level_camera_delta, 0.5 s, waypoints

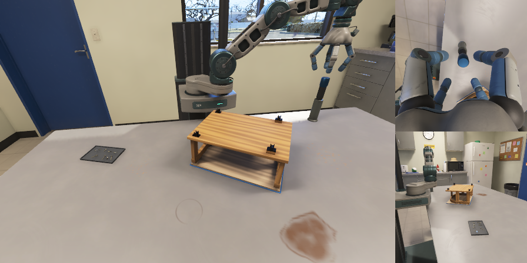R 590 181 854, 0 100 0, -45 0 -89, 80, tips 0 -50 158, 49 0 157, 0 49 158, -49 0 157. Base. Camera 448, -2 51 86, 100 4 0

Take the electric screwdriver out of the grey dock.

R500526495500500500485t500509500i492500500m500492500r508500500 B500500500
